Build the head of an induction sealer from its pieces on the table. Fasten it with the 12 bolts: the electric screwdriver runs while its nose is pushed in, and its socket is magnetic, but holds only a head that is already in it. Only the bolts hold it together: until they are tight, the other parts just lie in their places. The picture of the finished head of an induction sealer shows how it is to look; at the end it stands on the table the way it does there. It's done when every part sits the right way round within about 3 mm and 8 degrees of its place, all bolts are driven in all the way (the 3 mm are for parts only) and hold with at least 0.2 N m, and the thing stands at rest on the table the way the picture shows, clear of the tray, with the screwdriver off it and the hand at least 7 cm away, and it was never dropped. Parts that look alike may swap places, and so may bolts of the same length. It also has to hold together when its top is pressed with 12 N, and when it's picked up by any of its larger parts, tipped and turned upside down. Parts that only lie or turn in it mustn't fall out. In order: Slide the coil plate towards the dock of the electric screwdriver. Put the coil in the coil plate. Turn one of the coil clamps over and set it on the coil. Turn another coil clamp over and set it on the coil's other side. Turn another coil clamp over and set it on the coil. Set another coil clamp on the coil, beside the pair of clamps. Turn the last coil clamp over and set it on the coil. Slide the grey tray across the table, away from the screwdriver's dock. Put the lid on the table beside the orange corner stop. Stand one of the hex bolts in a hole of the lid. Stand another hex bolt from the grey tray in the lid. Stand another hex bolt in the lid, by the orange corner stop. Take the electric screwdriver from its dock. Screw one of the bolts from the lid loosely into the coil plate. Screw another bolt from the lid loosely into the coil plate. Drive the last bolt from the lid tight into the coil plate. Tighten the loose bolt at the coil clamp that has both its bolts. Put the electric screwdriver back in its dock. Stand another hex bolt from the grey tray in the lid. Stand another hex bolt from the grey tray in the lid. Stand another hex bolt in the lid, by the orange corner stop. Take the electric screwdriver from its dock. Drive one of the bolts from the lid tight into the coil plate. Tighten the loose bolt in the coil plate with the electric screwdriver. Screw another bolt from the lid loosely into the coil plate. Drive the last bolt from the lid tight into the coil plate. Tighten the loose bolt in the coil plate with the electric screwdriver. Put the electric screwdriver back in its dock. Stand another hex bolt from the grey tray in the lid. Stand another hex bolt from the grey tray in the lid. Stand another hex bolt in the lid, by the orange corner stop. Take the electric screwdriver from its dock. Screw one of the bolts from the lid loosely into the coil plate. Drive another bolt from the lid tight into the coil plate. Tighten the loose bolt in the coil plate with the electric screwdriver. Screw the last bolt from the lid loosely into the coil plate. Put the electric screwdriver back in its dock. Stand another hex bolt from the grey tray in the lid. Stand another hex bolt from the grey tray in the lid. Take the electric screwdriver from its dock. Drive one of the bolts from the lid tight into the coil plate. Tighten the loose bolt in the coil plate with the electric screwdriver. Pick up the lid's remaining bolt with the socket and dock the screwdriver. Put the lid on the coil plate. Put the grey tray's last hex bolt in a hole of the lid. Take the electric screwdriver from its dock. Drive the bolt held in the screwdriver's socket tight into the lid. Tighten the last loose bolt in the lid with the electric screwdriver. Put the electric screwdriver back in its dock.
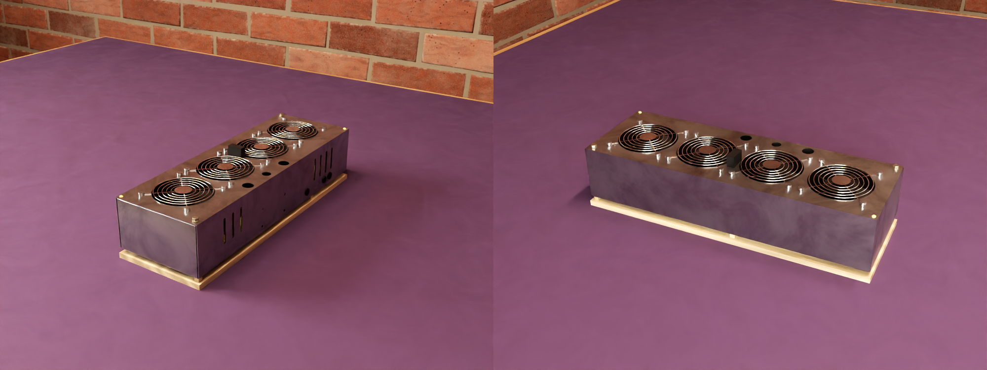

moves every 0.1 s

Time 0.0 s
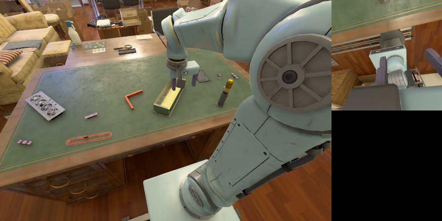C550 R507586352500600499595500531072e534516277

hold
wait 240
R500500500500500500460
R500503503500501500460
R500508508500503500460
R503516517500506500460
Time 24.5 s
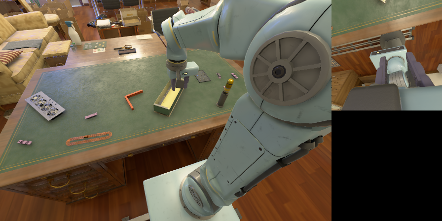C550 R507588354500600499596500528030e533516279

R506524527500509500500
R507529534500511500500
R507530538500512500500
R507532539500512500500
R506535540501512500500
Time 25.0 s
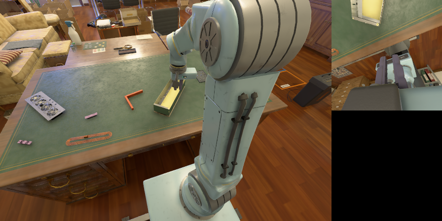C550 R510605374500600498600500507012e524519298

R506535539501513500500
R506534539501513500500
R506533539500512500500
R506533539500513500500
R506533538501513500500
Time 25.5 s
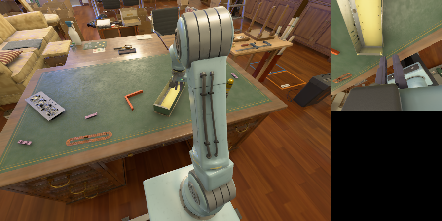C550 R513623395500600498599500483012e516529323

R505534537501513500500
R506532536501512500500
R506528533501511500500
R505521527501509500500
R502515519500506500500
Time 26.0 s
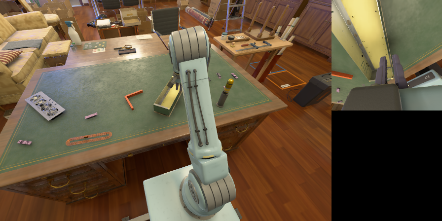C550 R516638412500600499593499464012e513543342

R500509511500504500500
hold
hold
hold
hold
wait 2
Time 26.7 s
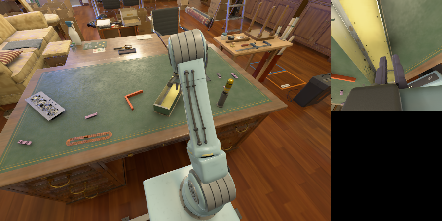C550 R516639414500600499592499462012e512545344

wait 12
R500503500
R501510499
R502517498501499500500
R503523499
R502523499
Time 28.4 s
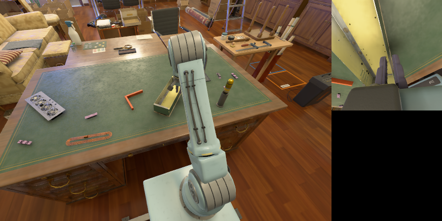C550 R517646413500600500593500463012e513548347

R501518500
R501511500
R501505500
R501501499
R501500499
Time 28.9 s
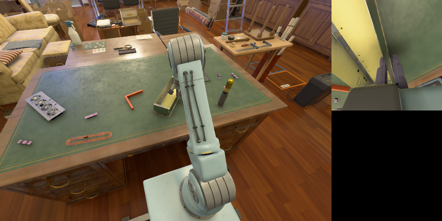C550 R517652413500600500593500462012e513550349

hold
R501500500500500500488
hold
hold
hold
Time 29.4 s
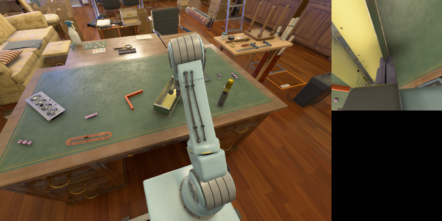C550 R517652413500600500593500462000e513550349

hold
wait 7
R501500499
R502500499500500500500
R503500498499501500500
R505500496499502500500
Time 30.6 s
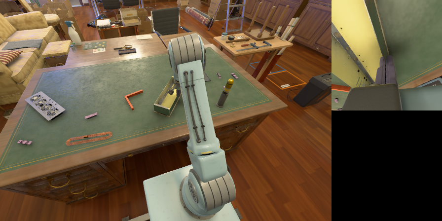C550 R518652413500600500592500462000e513550349

R506500495
R508500494499503500500
R509500493499504500500
R510500491499505500500
R512499490499505500500
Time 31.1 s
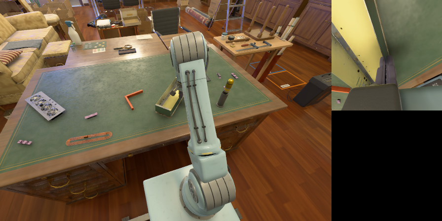C550 R521652410500600500590500456000e514548347

R514498489499506500500
R515498489499506500500
R515498488499507500500
R514499488499507501500
R513499490499506501500
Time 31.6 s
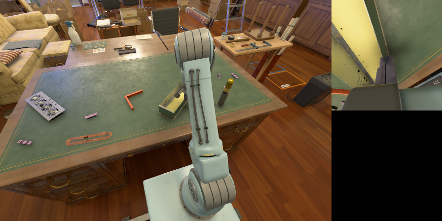C550 R530652403500600500584500446000e517545345

R511499491499505500500
R510500492499505500500
R508500493499505501500
R507500494499504500500
R505500495499503500500
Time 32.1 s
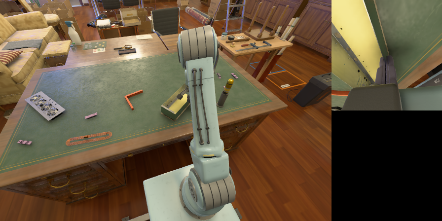C550 R534652400500600500580500440000e519543344

R504500496
R502500498499502500500
hold
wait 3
R500500499499501500514
R500500499499501500504
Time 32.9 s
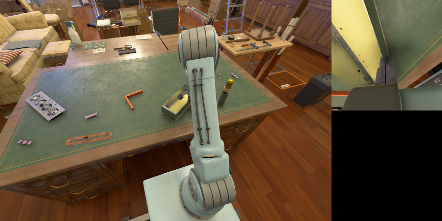C550 R535652399500600500579500439003e520543343

hold
hold
hold
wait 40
R500498499
R500494499
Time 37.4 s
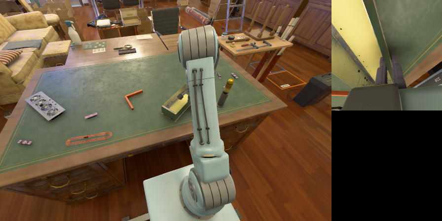C550 R535652399500600499578499438010e519543343

R501488499
R501481500
R500481499500499500500
R497486499500498500500
R489492496500495500500
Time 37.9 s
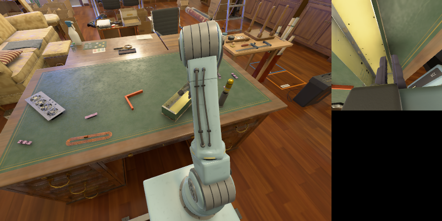C550 R534643398500600499579499439010e519539339

R478496491500490500500
R467498486500484500506
R456500483500479500500
R451499482500477500500
R450497482500476500500
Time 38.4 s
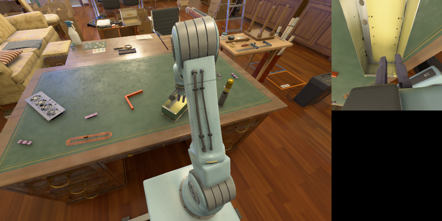C550 R518642392500600499593500463016e514535332

R450497481500476500500
R450499479500476500500
R450500479500476500500
R452500480499476500500
R452499480499476500500
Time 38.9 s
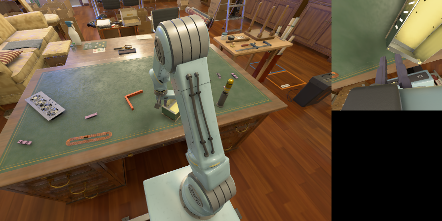C550 R489641380501600499599499512016e505533325

R452499481500477500500
R451499481500477500500
R450500482500476500500
R451499482500477501500
R450498480500476501500
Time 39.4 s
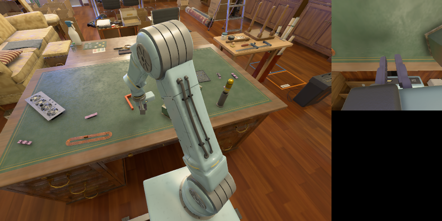C550 R462641369501600499584500554016e497534321

R450500480500476500500
R451502481500477500500e477509495
R453503480500477500500
R452503478500476500500
R452501480500476501500
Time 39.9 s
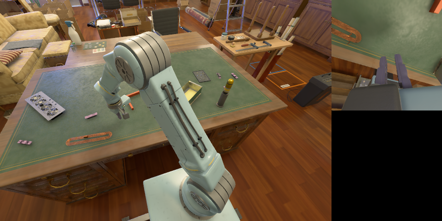C550 R438641359501600499556500583016e485539319

R452500481500476501500
R452500482500477500500
R451500482500477500500
R451503482500477500500
R452507481500478500500
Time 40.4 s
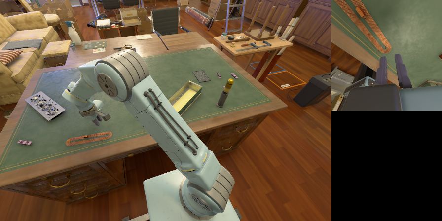C550 R409642348502600499509500600016e472549318

R456514483500480501500
R463521486500483501500
R471523489500487500500
R481519492500491500500
R490511496500495501500
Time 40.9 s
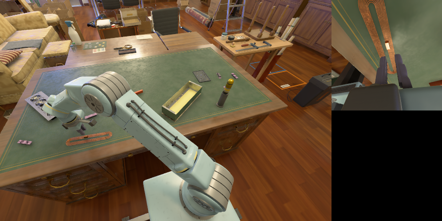C550 R391652340502600500480501598016e459562318

R496505498
hold
hold
hold
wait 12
R500504500
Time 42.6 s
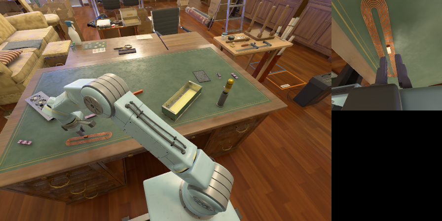C550 R390653340501600499479501598016e458563318

R499509499
R500515499
R501518499500500501500
R501515500
R501509500500500500494
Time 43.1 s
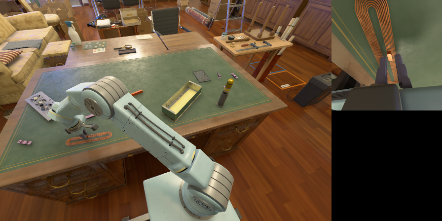C550 R390660339500600499479501598016e457566319

R500505501500500500500
R499503502
R499501502
hold
hold
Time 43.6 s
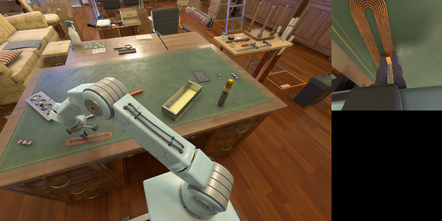C550 R390662340500600499479501598010e456568319

R500500500500500500490
hold
hold
hold
hold
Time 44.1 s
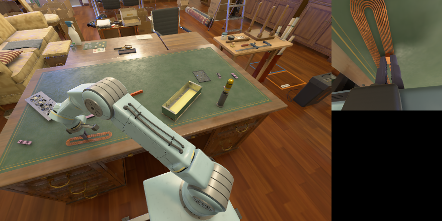C550 R390662340500600499479501598007e456568319

hold
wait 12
R500497500
R501494501
R506488504500503500500
R514484508500508500500
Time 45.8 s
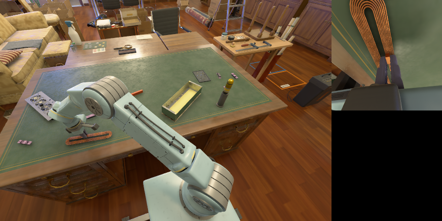C550 R391659341500600499480501598007e458566319

R527486514500514500500
R539491519500518500500
R546492522500521500500
R549491522500523499500
R549493522499524499500
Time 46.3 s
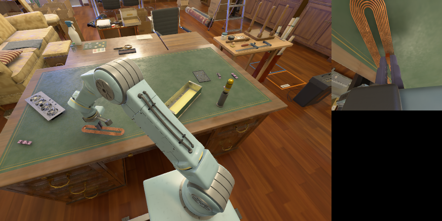C550 R411653351500600500515500599007e470553322

R550494523499524500500
R550492524500523500500
R550490523500523499500
R548490522500523499500
R547490521500524500500
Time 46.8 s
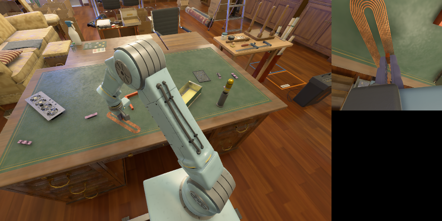C550 R438649363500600500557500582007e484543324

R545490521500523500500
R546491522500523500500
R546492523500523500500
R545491522500523500500
R547491522499524499500
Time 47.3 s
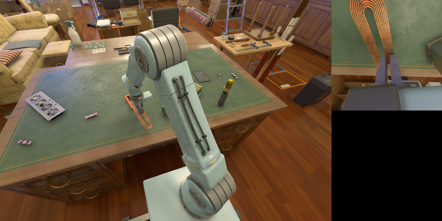C550 R463644376500600500587500549007e496537325

R549491523499523500500
R549491524500523500500
R547490524500523500500
R546491523500523500500
R548493523500524500500
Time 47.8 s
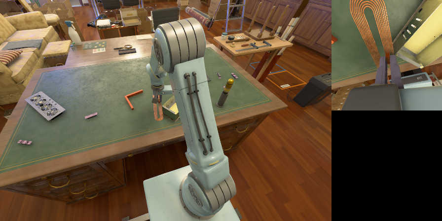C550 R489639388499600499600501507007e506535328

R547497523500524500500
R548501523500524499500
R548504523500523499500e509509516
R547505522500523500500
R545506523500523500500
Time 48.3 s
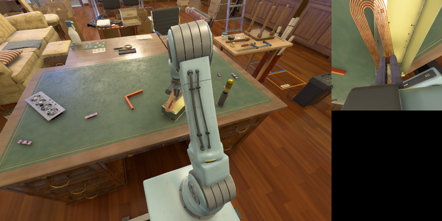C550 R515639401500600500593500463007e513538336

R544505522500521500500
R533504517500516500500
R521502510501511500500
R510501505
R503500501500501500500
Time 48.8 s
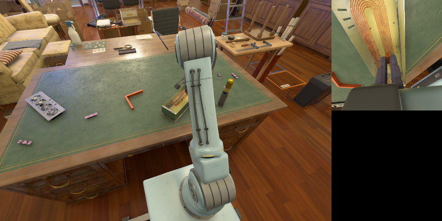C550 R530641409500600500580500440007e518543343

R500500500
hold
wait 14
R500501500
R501505500
R502512499500501500500
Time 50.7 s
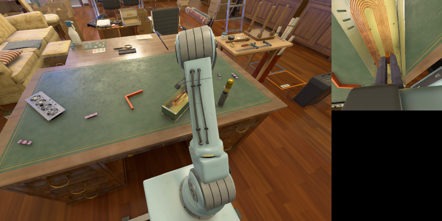C550 R530642409500600500580500440007e518543344

R502522499
R501528499
R500527500
R499521500
R499514499
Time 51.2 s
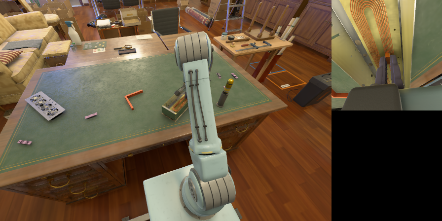C550 R531655409500600500579500439007e518549349

R500508499
hold
hold
hold
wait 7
R499500499
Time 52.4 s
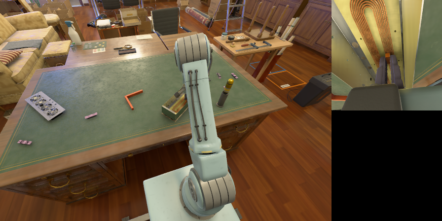C550 R531657408500600500579500439007e518550350

R499501499
R499502500
R499503500
hold
R500501499
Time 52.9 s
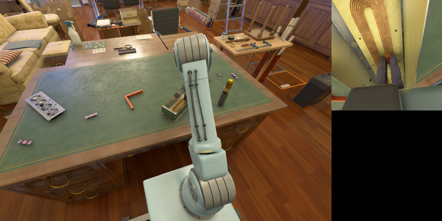C550 R530658408500600500579500439007e517550350

hold
R500500500
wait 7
R501499500
hold
R501500500
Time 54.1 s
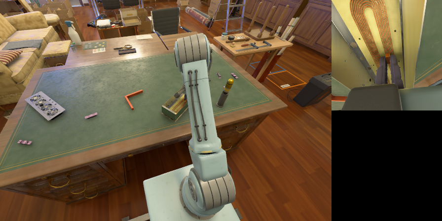C550 R531658408500600500579500439007e518550350

hold
R500501500
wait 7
R500500500500500500514
R500500500500500500506
hold
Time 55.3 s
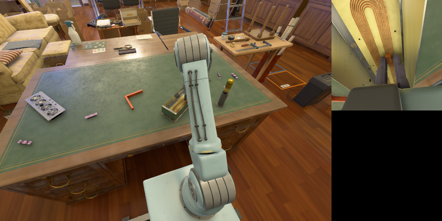C550 R531658408500600500579500439013e518550350

hold
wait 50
R499497501
R498492501
R499484500
R499478500
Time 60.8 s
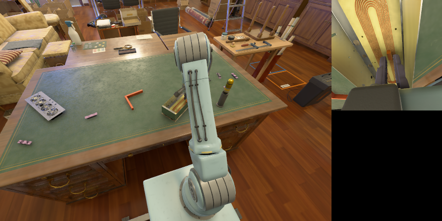C550 R530656408500600500579500439013e517549349

R500475501
R501476501
R501481500
R498487499500499500500
R489494498501496499500
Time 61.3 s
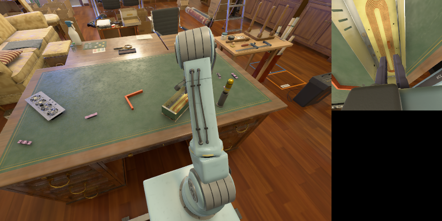C550 R530643408500600500580500440013e518544344

R479498496502493498500
R466499494504490498500
R457498493505486497540
R450498492506484496540
R447498491507483497540
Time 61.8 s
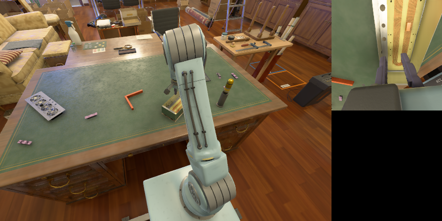C550 R511642405504600508591500458035e508540337

R448498489507483498537
R447500487507483498500
R446501488507484498500
R446501489508484498500
R447500490508483499500
